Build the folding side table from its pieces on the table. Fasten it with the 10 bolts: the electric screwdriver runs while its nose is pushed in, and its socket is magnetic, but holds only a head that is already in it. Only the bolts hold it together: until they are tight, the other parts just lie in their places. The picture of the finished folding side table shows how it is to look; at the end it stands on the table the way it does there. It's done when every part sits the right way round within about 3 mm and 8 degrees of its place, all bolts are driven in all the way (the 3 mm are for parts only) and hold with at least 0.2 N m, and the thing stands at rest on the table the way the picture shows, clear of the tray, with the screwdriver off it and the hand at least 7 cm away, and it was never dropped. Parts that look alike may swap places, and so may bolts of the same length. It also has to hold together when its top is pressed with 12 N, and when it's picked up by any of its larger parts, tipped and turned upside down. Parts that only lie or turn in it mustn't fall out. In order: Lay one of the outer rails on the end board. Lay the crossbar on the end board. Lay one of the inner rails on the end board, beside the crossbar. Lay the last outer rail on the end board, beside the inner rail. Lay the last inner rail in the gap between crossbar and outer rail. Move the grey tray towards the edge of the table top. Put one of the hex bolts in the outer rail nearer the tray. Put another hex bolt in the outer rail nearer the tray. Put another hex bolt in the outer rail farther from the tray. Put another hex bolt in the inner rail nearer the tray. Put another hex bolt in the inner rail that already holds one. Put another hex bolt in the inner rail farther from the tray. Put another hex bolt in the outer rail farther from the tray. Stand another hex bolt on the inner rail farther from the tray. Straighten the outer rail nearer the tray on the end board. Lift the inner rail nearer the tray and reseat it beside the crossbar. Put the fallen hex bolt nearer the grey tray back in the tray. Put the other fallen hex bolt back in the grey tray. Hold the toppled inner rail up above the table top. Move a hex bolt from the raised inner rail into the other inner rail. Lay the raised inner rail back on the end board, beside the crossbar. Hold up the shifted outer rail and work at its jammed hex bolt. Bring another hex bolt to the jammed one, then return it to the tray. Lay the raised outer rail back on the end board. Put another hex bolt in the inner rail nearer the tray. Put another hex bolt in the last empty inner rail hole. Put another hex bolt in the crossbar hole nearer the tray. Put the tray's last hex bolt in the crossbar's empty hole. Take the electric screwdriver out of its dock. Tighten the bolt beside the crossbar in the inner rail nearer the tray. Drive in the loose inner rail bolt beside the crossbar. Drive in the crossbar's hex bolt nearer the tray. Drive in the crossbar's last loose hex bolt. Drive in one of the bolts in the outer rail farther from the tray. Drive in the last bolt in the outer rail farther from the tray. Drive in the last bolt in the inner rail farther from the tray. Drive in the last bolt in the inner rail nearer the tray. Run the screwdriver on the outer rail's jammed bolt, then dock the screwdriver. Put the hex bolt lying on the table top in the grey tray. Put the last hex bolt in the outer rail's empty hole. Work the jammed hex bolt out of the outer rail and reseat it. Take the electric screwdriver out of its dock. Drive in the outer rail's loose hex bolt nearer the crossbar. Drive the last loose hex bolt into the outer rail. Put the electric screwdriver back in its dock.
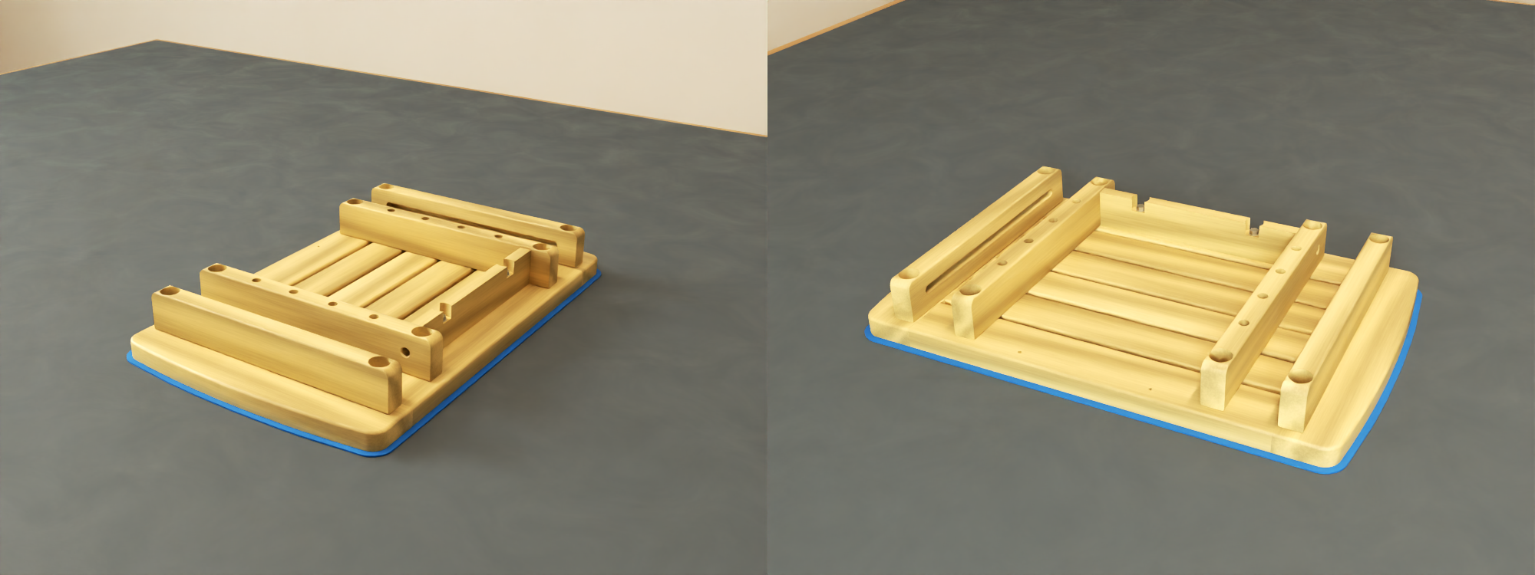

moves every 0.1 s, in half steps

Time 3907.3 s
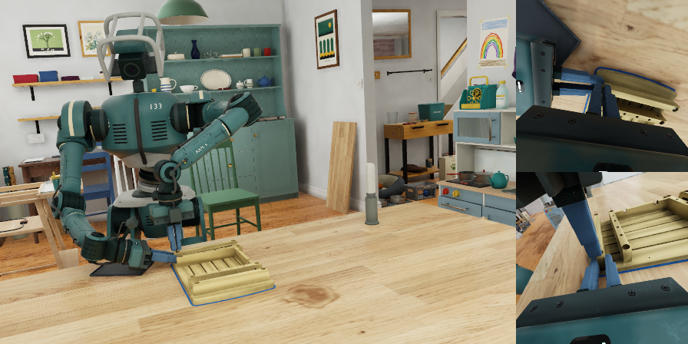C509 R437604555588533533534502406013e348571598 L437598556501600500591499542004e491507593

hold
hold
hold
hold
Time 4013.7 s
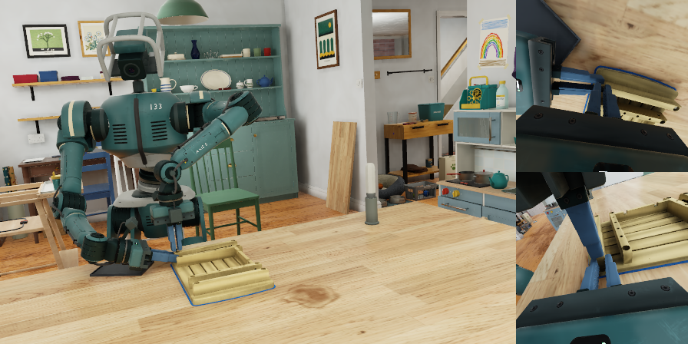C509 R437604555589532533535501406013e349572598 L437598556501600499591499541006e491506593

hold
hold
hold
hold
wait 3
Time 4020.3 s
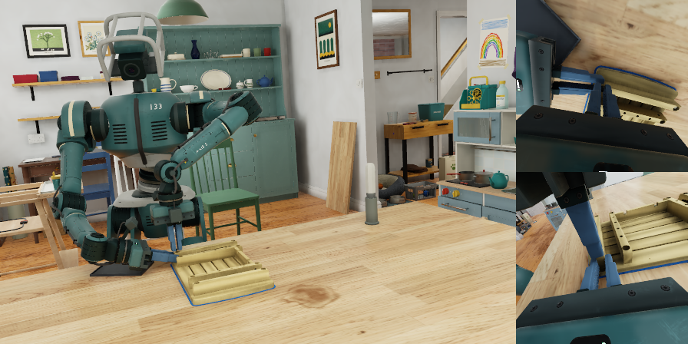C509 R437604555589532533534501406013e349572598 L437598556501600499591499541006e491506593

hold
hold
hold
hold
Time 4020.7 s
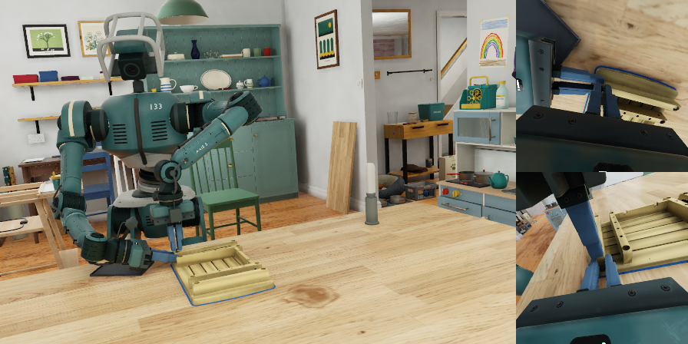C509 R437604555589532533534501406013e349572598 L437598556501600499591499541006e491506593

hold
hold
hold
hold
hold
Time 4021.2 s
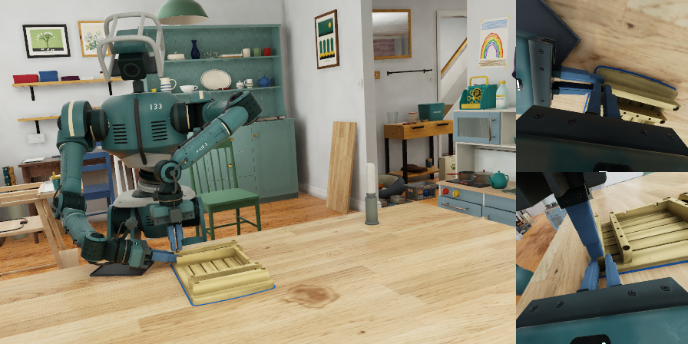C509 R437604555589532533534501406013e349572598 L437598556501600499591499541006e491506593

hold
hold
hold
hold
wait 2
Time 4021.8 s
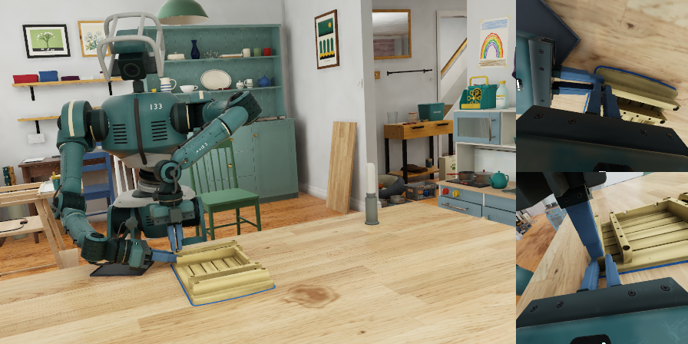C509 R437604555589532533534501406013e349572598 L437598556501600499591499542006e491506593

hold
hold
hold
hold
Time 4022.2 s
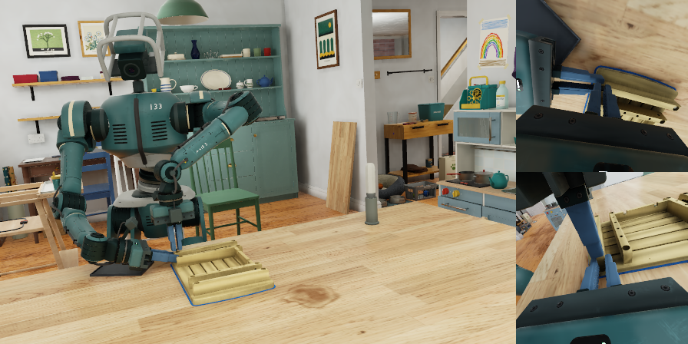C509 R437604555589532533534501406013e349572598 L437598556501600499591499541006e491506593

hold
hold
hold
hold
hold
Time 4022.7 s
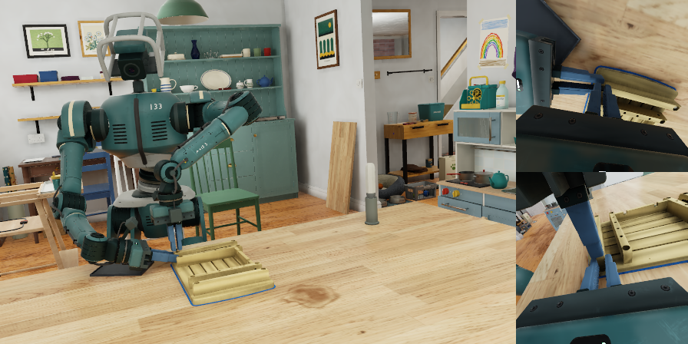C509 R437604555589532533534501406013e349572598 L437598556501600499591499541006e491506593

hold
hold
hold
hold
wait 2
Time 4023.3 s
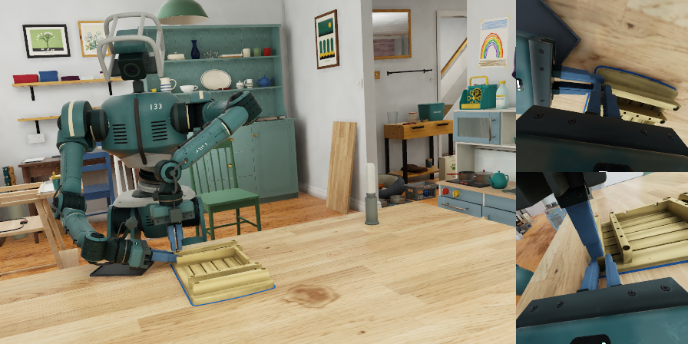C509 R437604555589532533534501406013e349572598 L437598556501600499591499541006e491506593

hold
hold
R496514502
hold
hold
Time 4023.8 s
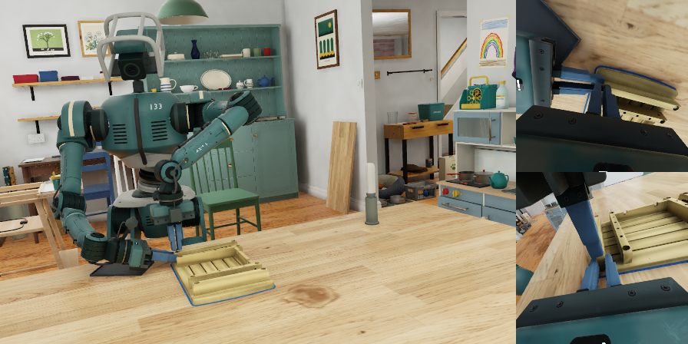C509 R437604555589532533534501406013e348572598 L437598556501600499591500541005e491506593

hold
hold
hold
hold
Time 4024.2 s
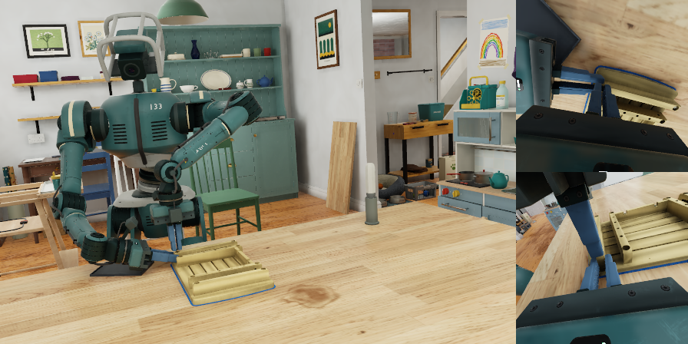C509 R437604555589532533534501406013e348572598 L437598556501600499591499542004e491506593

hold
hold
hold
hold
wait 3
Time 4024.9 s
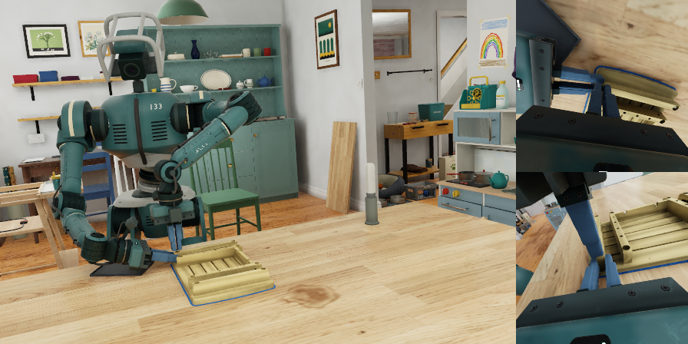C509 R437604555589532533534501406013e348572598 L437598556501600499591499542004e491506593

hold
hold
hold
hold
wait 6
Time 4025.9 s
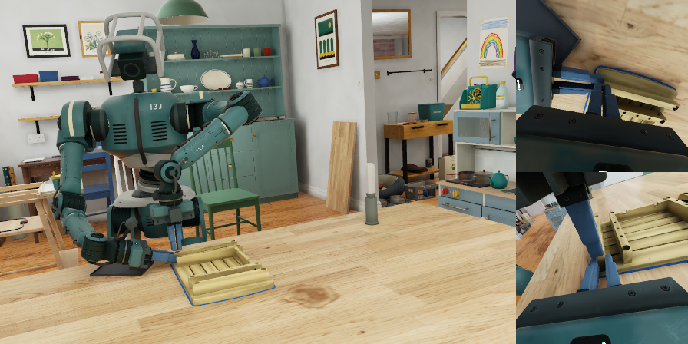C509 R437604555589532533534501406013e348572598 L437597556501600499591499541004e491506593

hold
hold
hold
hold
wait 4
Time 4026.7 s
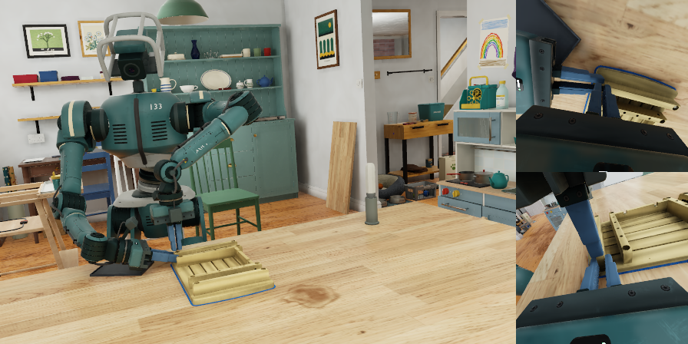C509 R437604555589532533534501406013e348572598 L437597556501600499591499541004e491506593

hold
hold
hold
hold
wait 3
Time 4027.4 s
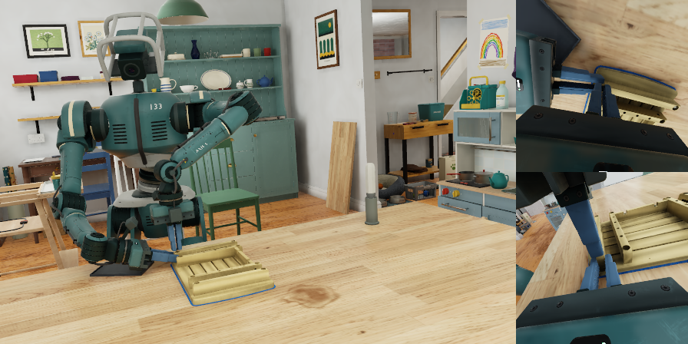C509 R437604555589532533534501406013e348572598 L437597556501600499591499541004e491506593

hold
hold
hold
hold
hold
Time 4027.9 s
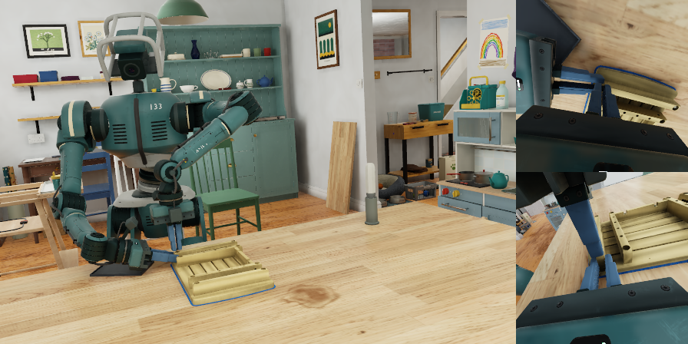C509 R437604555589532533534501406013e348572598 L437597556501600499591499542004e491506593

hold
hold
hold
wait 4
R499514502 L498496499
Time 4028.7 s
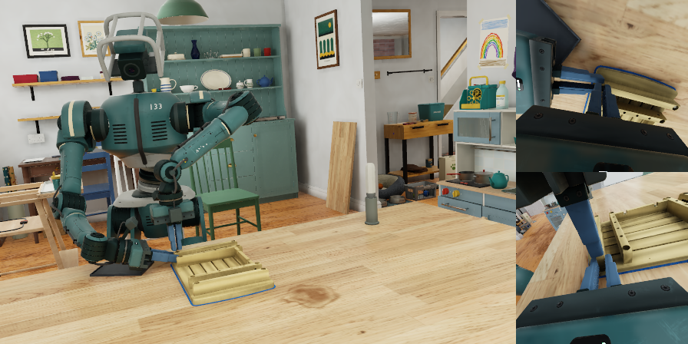C509 R437604555589532533534501406013e348572598 L437597556501600499591499542004e491506593

hold
hold
hold
hold
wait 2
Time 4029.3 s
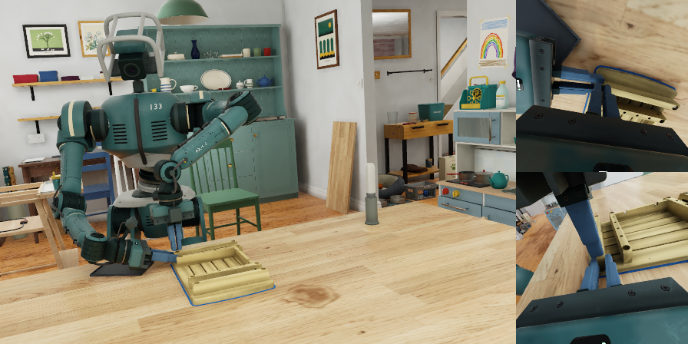C509 R437604555589532533534502406013e348572598 L437597556501600499591499542004e491506593

hold
hold
hold
hold
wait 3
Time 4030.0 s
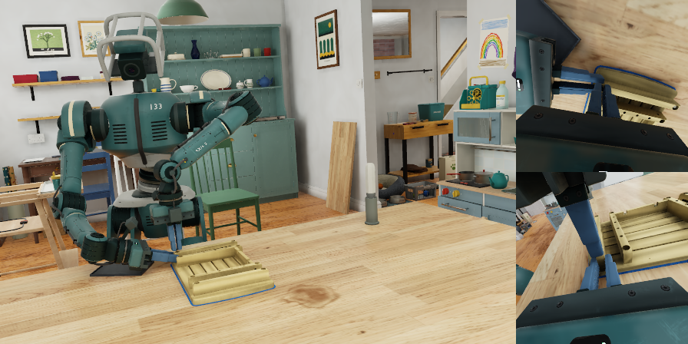C509 R437604555589532533534502406013e349572598 L437597556502600499591499541004e490506593

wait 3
L499498502
L498502503502500501500
hold
L498502503502500501514
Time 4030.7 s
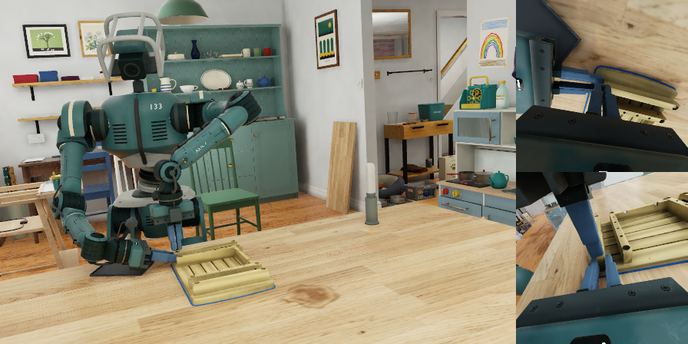C509 R437604555589532533534501406013e349572598 L437597556501600499591499542004e491506593

L499502504502500501506
hold
L502504501
L502504501502500501500
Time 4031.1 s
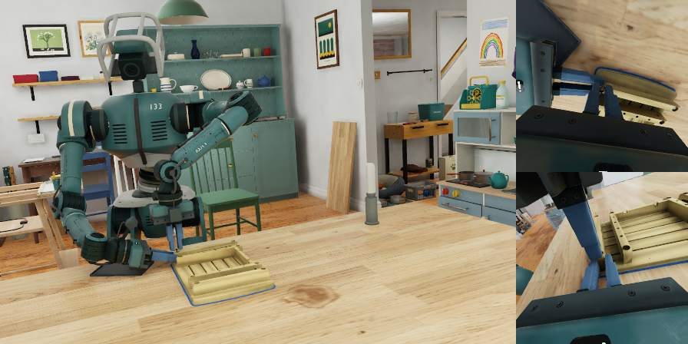C509 R437604555589532533534501406013e349572598 L437598556501600499591499542010e491507593

L500504500
L500506500
L500506500
L503506500
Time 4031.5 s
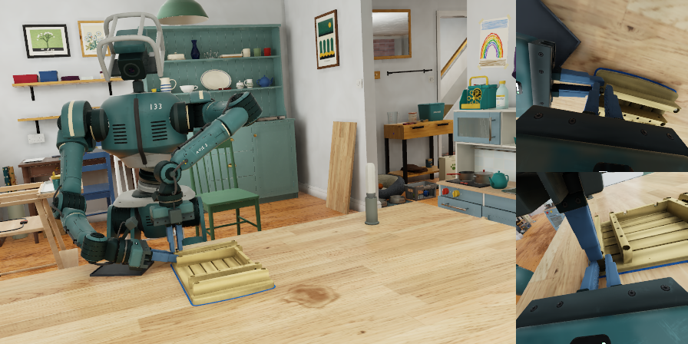C509 R437604555589532533534501406013e349572598 L437598556500600500591500542010e491507593

hold
L503506500
hold
L500506500
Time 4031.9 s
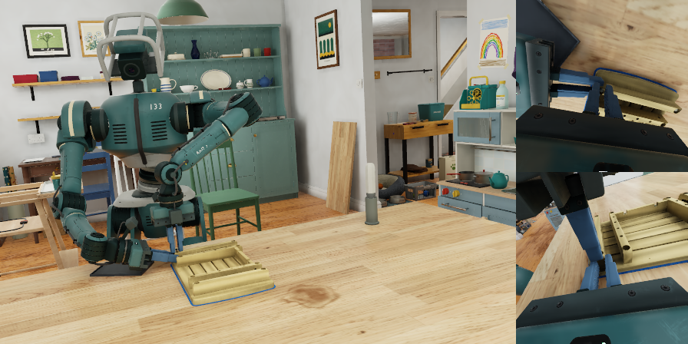C509 R437604555589532533534501406013e349572598 L437599556501600500591500542010e491507593

hold
hold
L500506500500500500489
hold
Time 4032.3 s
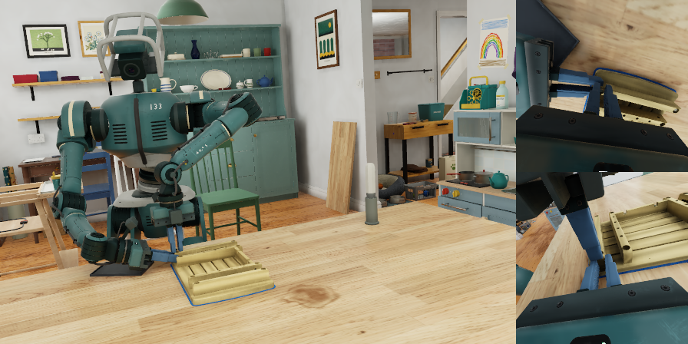C509 R437604555589532533534501406013e349572598 L437599556501600499591500542006e491507593

hold
hold
hold
hold
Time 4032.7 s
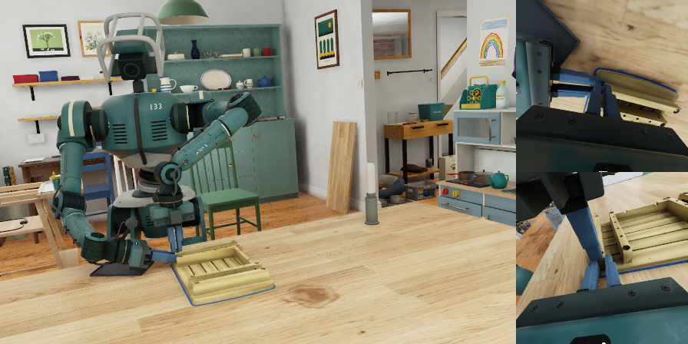C509 R437604555589532533534501406013e349572598 L437599556501600499591500542006e491507593

hold
hold
hold
hold
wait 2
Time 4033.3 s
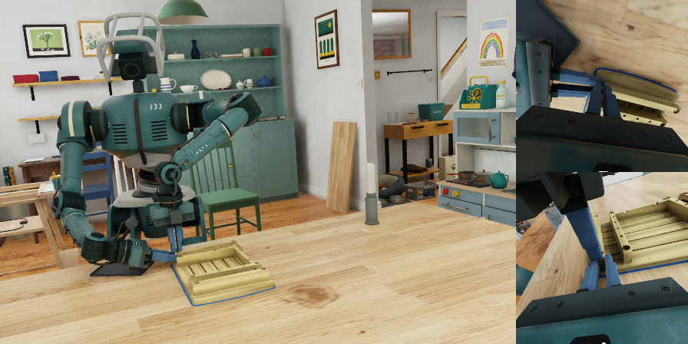C509 R437604555589532533534501406013e349572598 L437599556501600499591500542006e491507593

hold
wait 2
L501504498
L501502498
L501500498
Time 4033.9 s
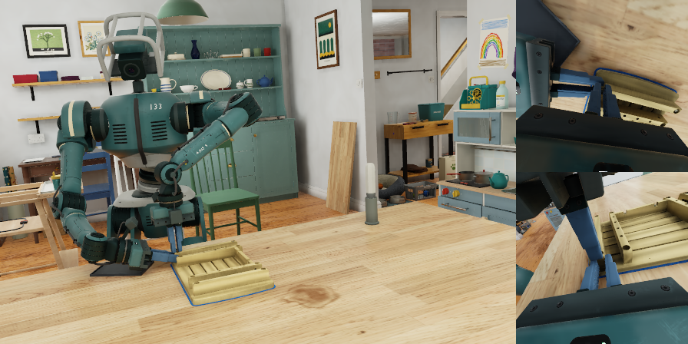C509 R437604555589532533534501406013e349572598 L437599556501600499591500542006e491507593

L501498498
R498514503 L500496497
hold
L500494497
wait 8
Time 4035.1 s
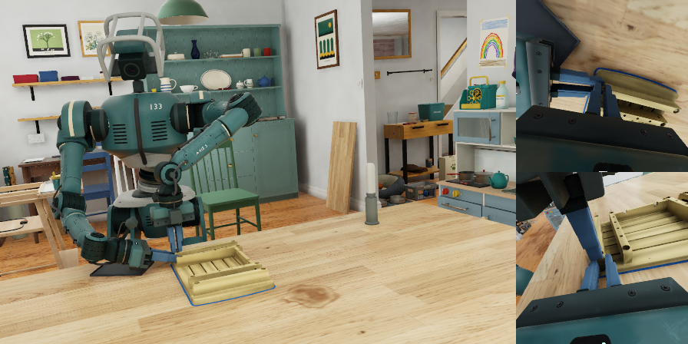C509 R437604555589532533534502406013e348572598 L437599556501600500591499542006e491507593

hold
hold
R498516503
hold
L498492499
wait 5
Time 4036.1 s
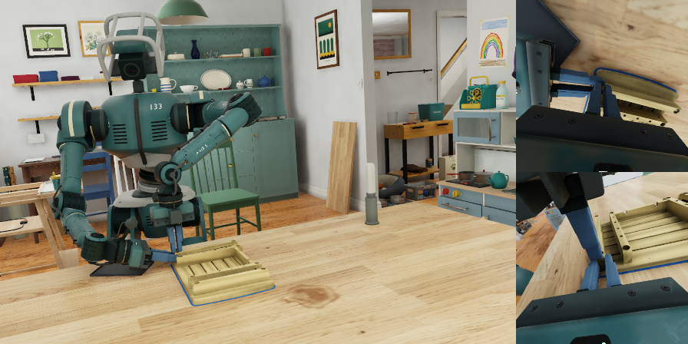C509 R437604555589532533534502406013e348572598 L437599556501600499591499542006e491507593

hold
hold
hold
hold
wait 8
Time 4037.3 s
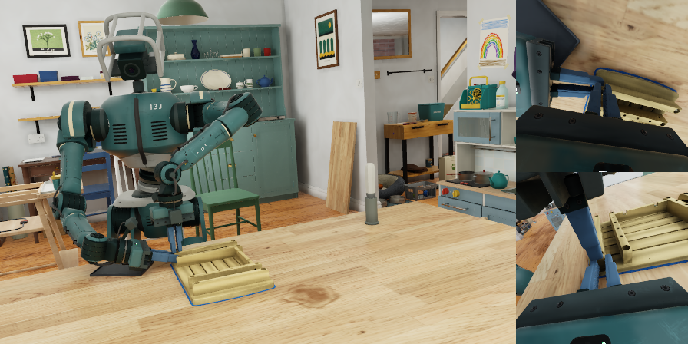C509 R437604555589532533534502406013e348572598 L437599556501600499591499542006e491507593

hold
hold
hold
hold
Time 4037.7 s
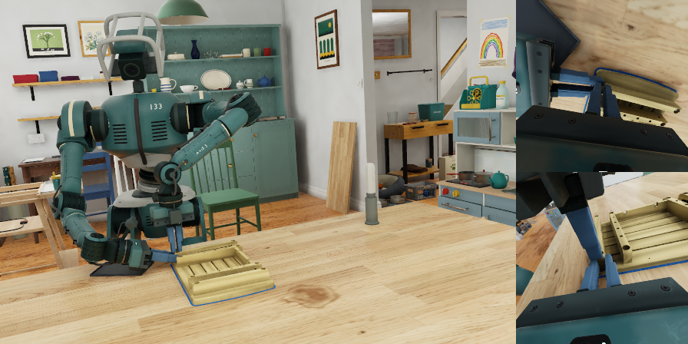C509 R437604555589532533534502406013e348572598 L437599556501600499591499542006e491507593

hold
hold
hold
hold
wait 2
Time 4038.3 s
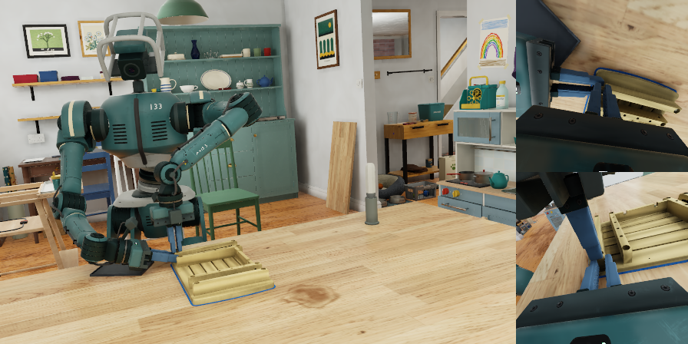C509 R437604555589532533534502406013e348572598 L437599556501600499591499542006e491507593

hold
hold
hold
hold
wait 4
